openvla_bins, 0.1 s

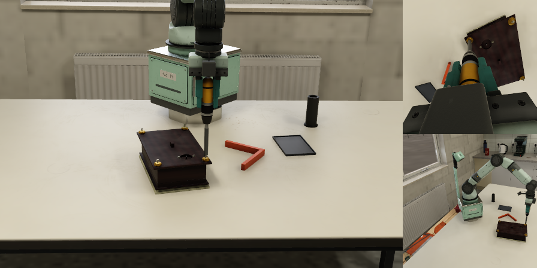R 15 -81 1448, -2 93 37, -100 -1 -4, 30. Camera 710, 2 -93 -38

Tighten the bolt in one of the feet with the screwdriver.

128 129 129 128 128 128 0
